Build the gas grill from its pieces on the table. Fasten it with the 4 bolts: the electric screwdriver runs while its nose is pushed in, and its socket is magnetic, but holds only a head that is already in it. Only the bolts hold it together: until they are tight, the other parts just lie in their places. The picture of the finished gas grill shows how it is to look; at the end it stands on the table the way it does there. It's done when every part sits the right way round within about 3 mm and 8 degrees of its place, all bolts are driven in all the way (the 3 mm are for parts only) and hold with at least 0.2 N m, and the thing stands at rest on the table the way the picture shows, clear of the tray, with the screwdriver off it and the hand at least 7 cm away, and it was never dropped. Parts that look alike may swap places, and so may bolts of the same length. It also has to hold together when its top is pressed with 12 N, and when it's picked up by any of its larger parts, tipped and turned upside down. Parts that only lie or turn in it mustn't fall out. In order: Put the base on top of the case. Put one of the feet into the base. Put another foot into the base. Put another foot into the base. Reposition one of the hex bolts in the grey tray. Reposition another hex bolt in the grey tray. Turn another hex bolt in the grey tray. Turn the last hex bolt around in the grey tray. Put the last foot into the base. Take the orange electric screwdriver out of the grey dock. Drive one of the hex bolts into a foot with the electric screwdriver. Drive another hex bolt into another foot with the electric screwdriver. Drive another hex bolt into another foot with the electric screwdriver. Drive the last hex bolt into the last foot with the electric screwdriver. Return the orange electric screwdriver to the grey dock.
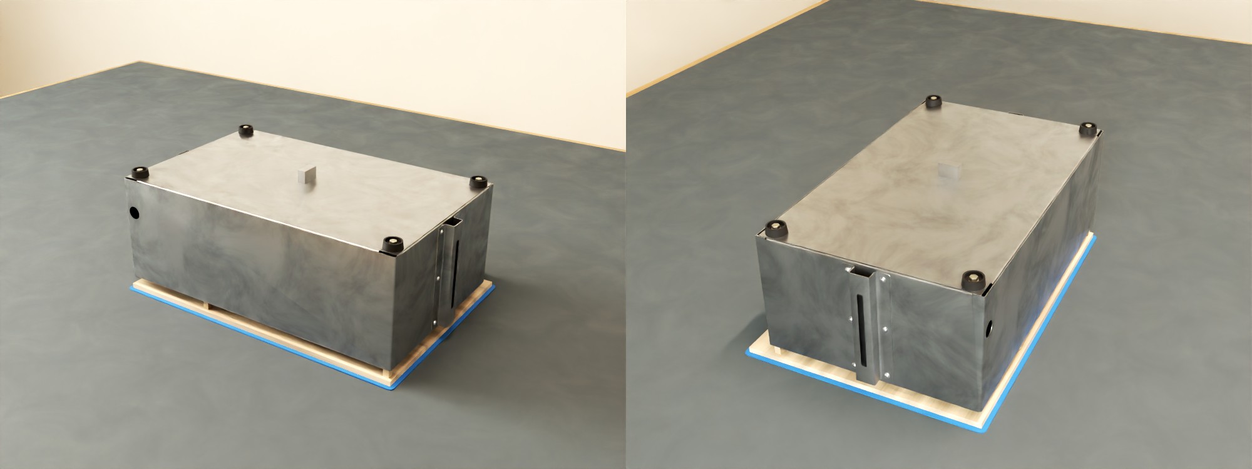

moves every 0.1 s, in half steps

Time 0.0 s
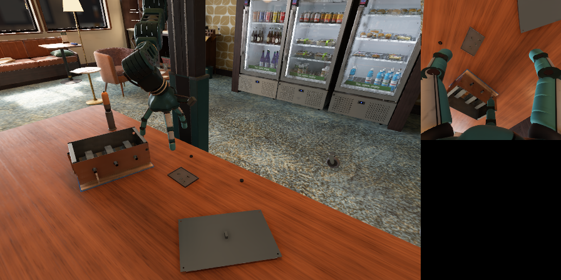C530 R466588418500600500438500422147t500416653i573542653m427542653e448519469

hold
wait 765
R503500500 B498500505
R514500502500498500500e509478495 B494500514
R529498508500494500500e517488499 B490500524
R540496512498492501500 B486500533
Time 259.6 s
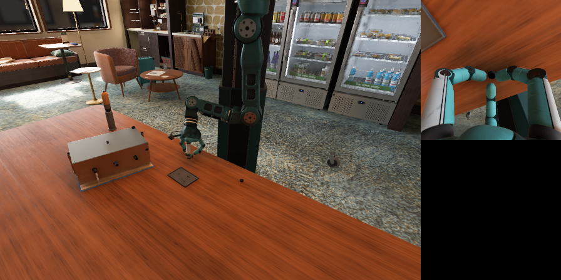C530 R480650478500600500514500599019t500482636i516509636m484509636e547597482

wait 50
R500502503
R498506504
R500508503
R498510501
R500512500
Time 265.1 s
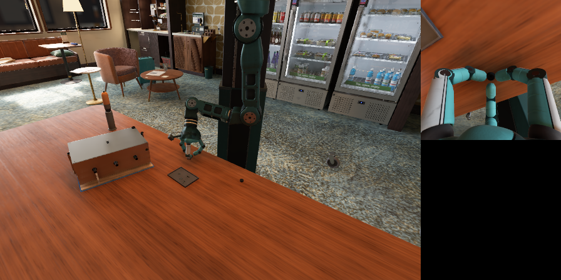C530 R480652479500600500515500599019t500482636i516509636m484509636e547597482

R500512500
R500510500
R500506500
R500506500
Rt500502501i498499501m502499501
Rt500504501i496498501m504498501
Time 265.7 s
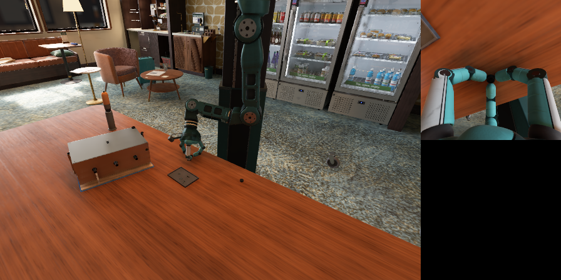C530 R480653479500600500515500599019t500482636i515509636m484509636e547597482

Rt500504501
Rt500503498i496497497m505497497
Rt500509494i488493491m512493491
Rt500509493i487493490m513493490
Rt500508495i488493492
Rm512493492
Ri489494492m511493492
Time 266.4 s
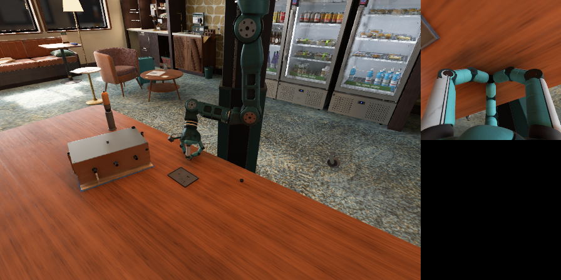C530 R480654479500600500515500599011t500486635i512507635m488507635e547597482

hold
Rt500507496i490494493m510494493
hold
Rt500506496
Ri491495493m509495493
hold
Ri491495494m509495494
R500502500
R500500500
R500498500
R500494500
R500490500
R500488500
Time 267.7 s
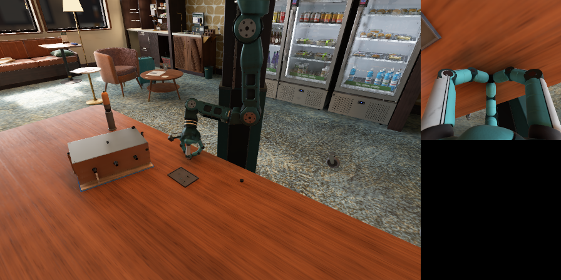C530 R480652479500600500515500599011t500486635i512507635m488507635e547597482

R500484500t500505497i492495494
R496474498m508495494
R485458494500506500500
R468448489498512501500
R448442485498520501500
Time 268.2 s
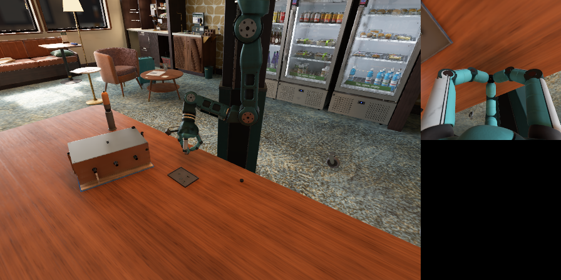C530 R476643478499600500519500598011t500486635i512507635m488507635e544597483

R432440482499524498500
R428440480500524500500
R431438481500522500500
R431438481498522501500
R430440479498524501500
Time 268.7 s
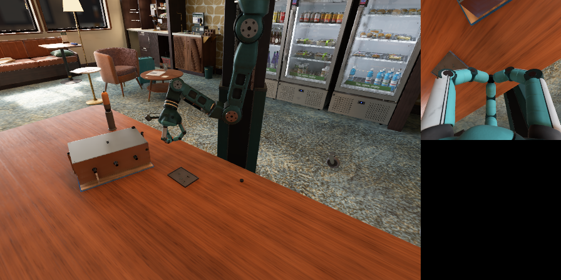C530 R457626472500600499540501592011t500486635i512507635m488507635e524597485

R426448477498524501500
R422456475498524501500
R418464473500526500500
R423474474502524499500
R445494480502518499500
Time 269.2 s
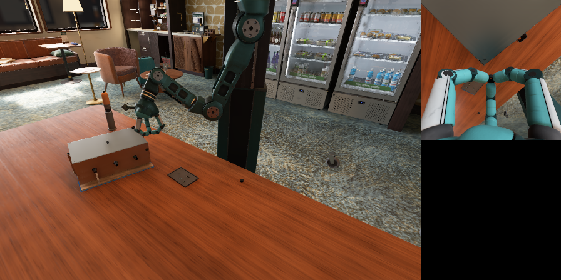C530 R436615465501600499561500579011t500486635i512507635m488507635e503591483

R469512486501512502500
R488520494
R497516500
R500510500
R500504500500500500500
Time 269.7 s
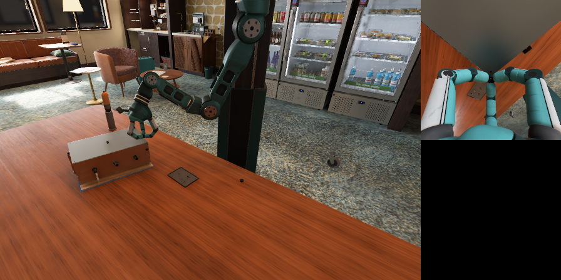C530 R431618463500600500565500576011t500486635i512507635m488507635e502590482

hold
hold
hold
hold
hold
hold
hold
hold
hold
hold
hold
hold
Rt500504497
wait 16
R502502499
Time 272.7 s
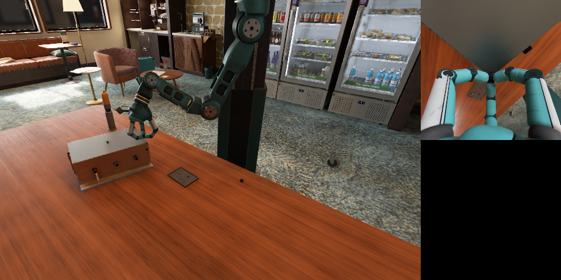C530 R431619463500600500565500576011t500486635i512507635m488507635e502590482

R503508498
R502514499
R500518500
R500516500
R500512500
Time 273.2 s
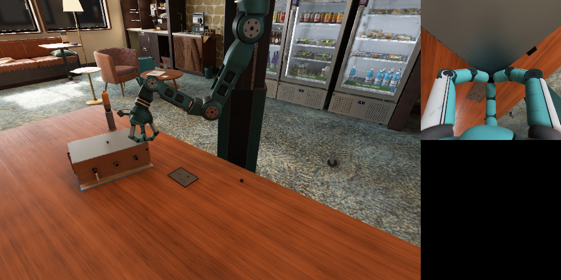C530 R432622463500600500565500576011t500486635i512507635m488507635e503591482

R500510500
R500508500
R500504500
Rt500504498
Rt500502499i496498498m504498498
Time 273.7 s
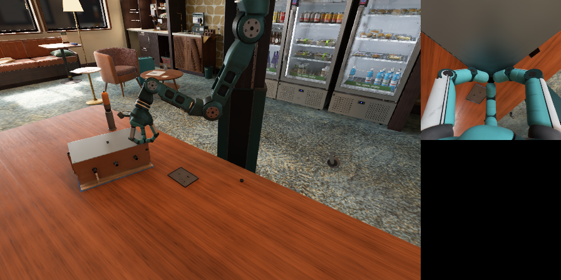C530 R432624463500600500565500576011t500486635i512507635m488507635e504591482

Rt500499500i500500501m500500501
Ri501501500m499501500
Rt500498500i502501500m498501500
hold
hold
hold
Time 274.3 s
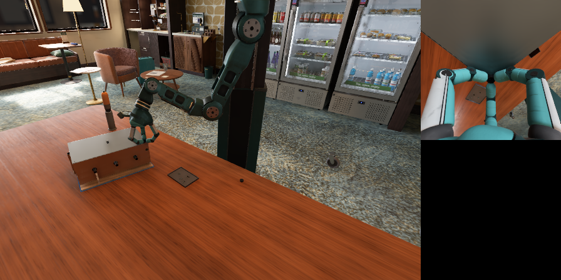C530 R432624463500600500565500576015t500484635i514508636m486508636e504591482

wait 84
R500496500
R500486500
R512476496502496499500t500499500
R533470489503488498500t500499501i501501501
R558476482506480498500m499500501
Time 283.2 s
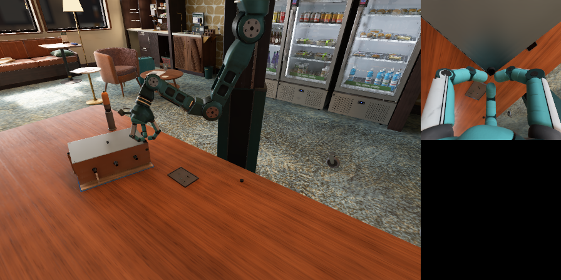C530 R435619462501600501562499579015t500484636i514508636m486508636e504591481

R581490477507472499500t500499501
R594500474508468497500
R595506475508468497500
R593512475508468497500
R593514475508468497500
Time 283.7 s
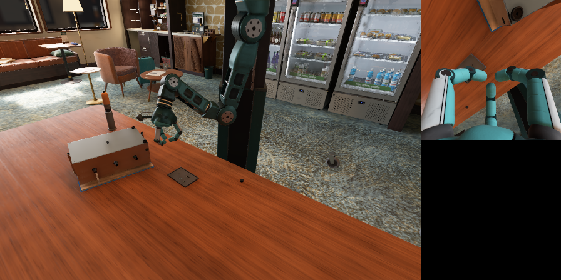C530 R459619456500600509537492593017t500483636i515508636m485508637e520596480

R594514474506468498500
R594516474506470498500
R594516474505472496500
R596516473503472495500
R596516473503470495500
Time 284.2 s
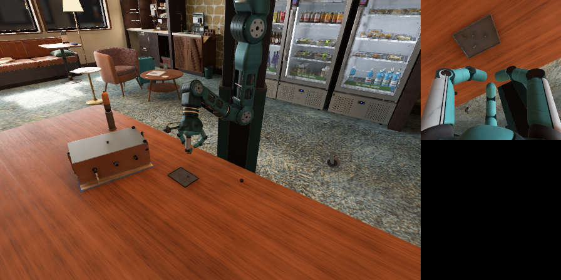C530 R486623449499599514508486599017t500483636i515508636m485508637e538598485

R596516473503470495500
R597518474503470495500
R597518474503468495500
R597518477502468493500
R598516478502468493500
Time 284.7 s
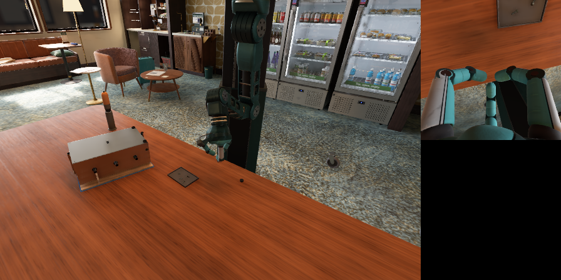C530 R513628443497598518478482596017t500483637i515508636m485508637e546596497

R598514481502466493500
R597514487502466493500
R598514491501466494500
R599514493499466496500
R600516497498466494500
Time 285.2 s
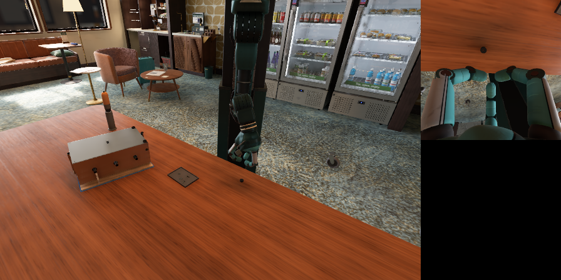C530 R539632440494598519447480583017t500483637i515508636m485508637e538595505

R600520500497466492500
R599520503495466494500
R601520504492468493500
R599520506490470490500
R599520508490470490500
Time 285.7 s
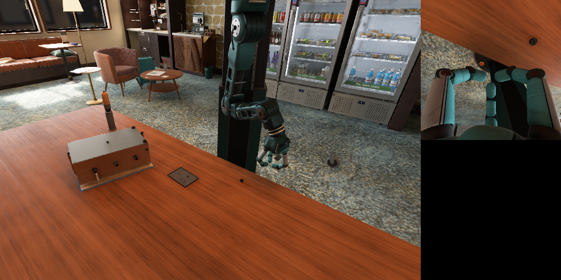C530 R566637441493599511423487562017t500483637i515508636m485508637e528595502

R596520511490472490500
R591522512488472492500
R576520512489476493500
R553512509492484493500
R529506505496492495500
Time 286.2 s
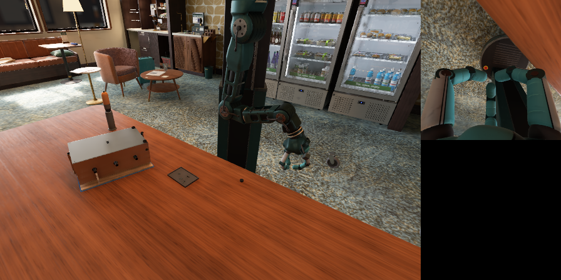C530 R588642445496600501410496543017t500483637i515508636m485508637e525596495

R511502501
hold
hold
hold
hold
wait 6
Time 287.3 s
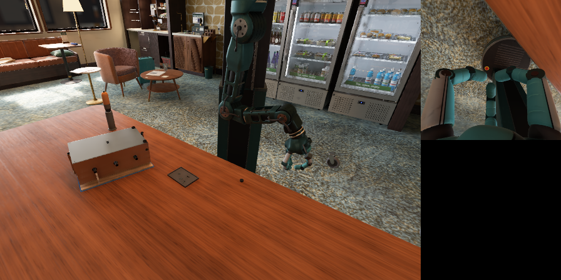C530 R589642445497600500409497542017t500483637i515508636m485508637e525596494

R501500502500498500500 B497500504
R505500503 B487500513
R513500510500494500500 B475499526
R520498522499490498500 B464499539
R522498528497490500500 B454498548
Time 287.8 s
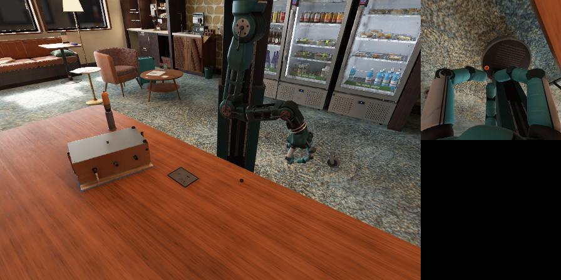C530 R597643460498600500405498531017t500483637i515508636m485508637e527596502

R520498525498492501500 B445497557
R518498519500492500500 B440497563
R512500516502494499500 B438496565
R506500511502496499500 B438496566
B440496562
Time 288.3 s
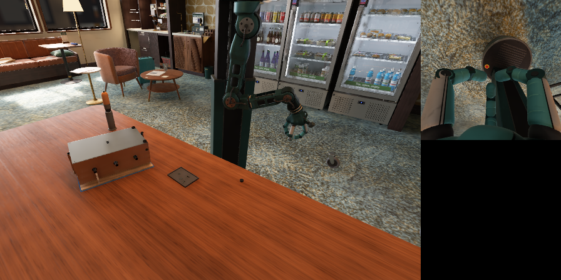C530 R609643513497600499400497501017t500483637i515508636m485508637e530597530

R498500497 B444497557
R494500489500502500500 B451498550
R492500483500506500500 B461498541
R490500477500508500500 B472499530
R490500472502508499500 B484499515
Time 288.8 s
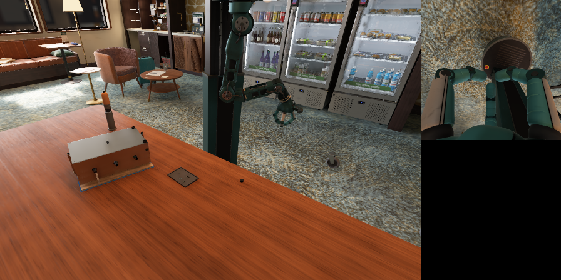C530 R606642548498600498401497486017t500483637i515508636m485508637e525597553

R489502467502510499500 B494499503
R489502467500510500500 B498500493
R489500470500510500500 B497500483
R489500476500510500500 B494500473
R489500480498510501500 B491500463
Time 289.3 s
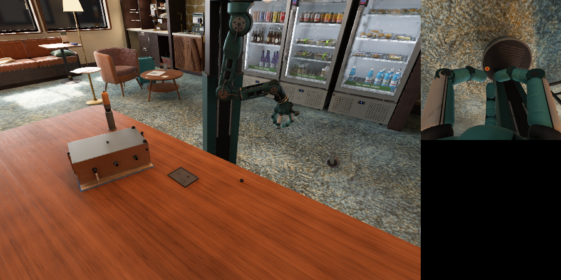C530 R601643540498600500400498500017t500483637i515508636m485508637e522596559

R488498482498508501500 B488500454
R487498480500508500500 B486500445
R488500482500508500500 B485500438
R489500483500508500500 B483501432
R489500486500506500500 B482501427
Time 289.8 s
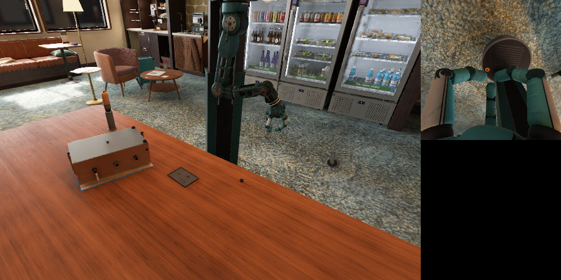C530 R586642529498600500404498528017t500483637i515508636m485508637e517596570

R488500492498506501500 B481501422
R491500495 B480501420
R492500493500504500500 B480501418
B480501418
R499500498 B480501419
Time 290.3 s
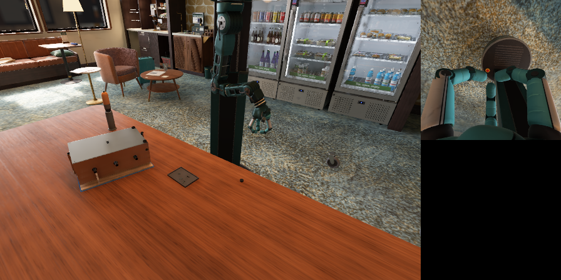C530 R566642523498600501419498558017t500483637i515508636m485508637e515596586

B481501422
R504500502 B482501426
R508500501500498500500 B483501432
R512500503500494500500 B485501438
R515500503500494500500 B487501446
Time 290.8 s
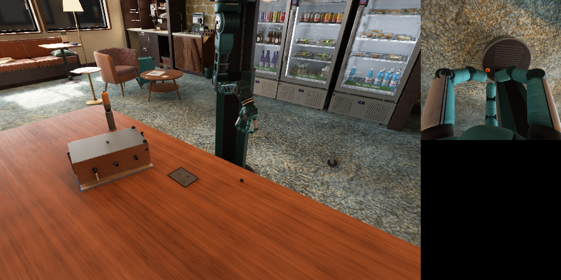C530 R551642526498600501436498576017t500483637i515508636m485508637e517596598

R517500502500494500500 B489501456
R521500504500492500500 B491501466
R524500504500492500500 B494500476
R525500503500492500500 B496500486
R524500504500490500500 B500500495
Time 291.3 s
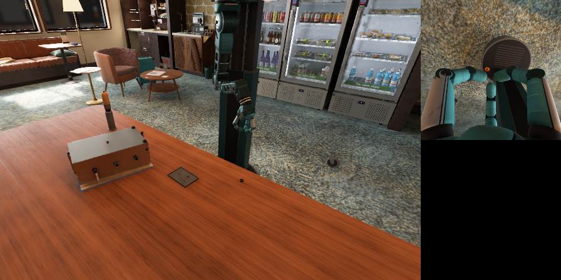C530 R550642528498600501440498580017t500483637i515508636m485508637e517596602

R518500503500492500500 B508500494
B519500486
R493502495502502499500 B531500476
R483502491502506499500 B542499468
R478502492502508499500 B551499460
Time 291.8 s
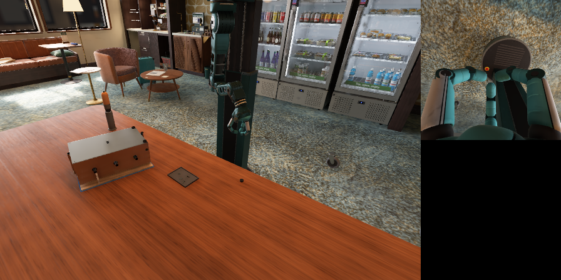C530 R539642517498600501444497583017t500483637i515508636m485508637e510596592

R479502493500508500500 B558498455
R485500497500506500500 B562498451
R486500498 B564497449
R490500500500502500500 B563497449
B560498451
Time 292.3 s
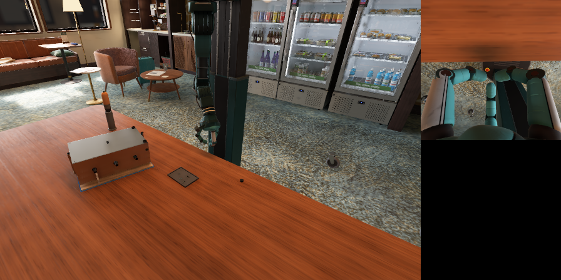C530 R497643490498600502465497594017t500483637i515508636m485508637e488596571

R503498500 B555498456
R507498502500498500500 B548498461
R511498504500496500500 B538499469
R517500502498494501500 B528499479
R521500501498492501500 B516500487
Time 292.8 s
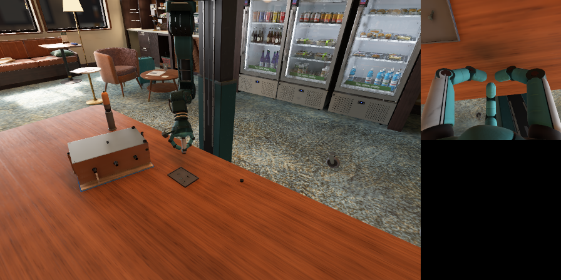C530 R470643476499600502476497597017t500483637i515508636m485508637e469596558

R523498500500492500500
R523498500500494500500
R518498501498494501500
R509500498
hold
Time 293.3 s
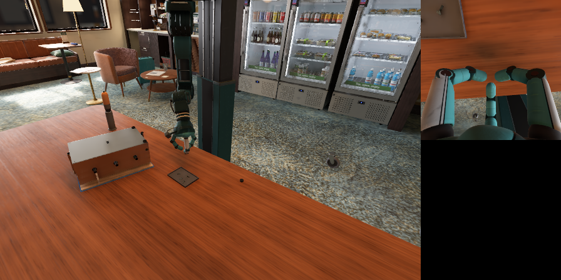C530 R473642476498600502471498596017t500483637i515508636m485508637e467596557

R499500498
hold
hold
hold
hold
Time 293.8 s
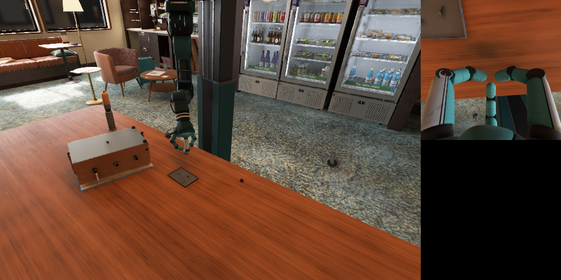C530 R473642476498600502471498596017t500483637i515508636m485508637e467596557

hold
hold
hold
hold
hold
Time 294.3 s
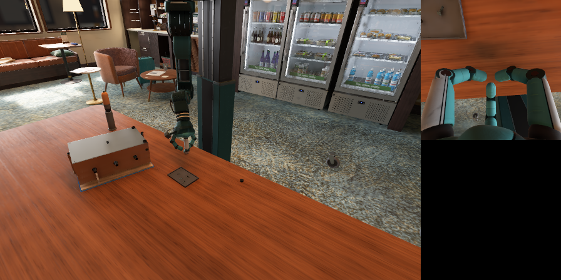C530 R473642476498600502471498596017t500483637i515508636m485508637e467596557

hold
hold
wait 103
R506500495500498500500
R516500488500494500500
R534502475500490500500
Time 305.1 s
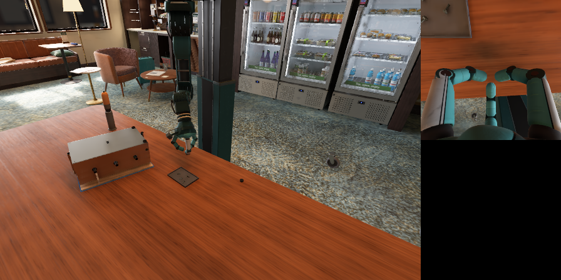C530 R475642474498600502468498595017t500483637i515508636m485508637e467596555

R557504460500484497500
R576504447499478496500
R581504441499476496500
R582502440500476497500
R585498440499476498500
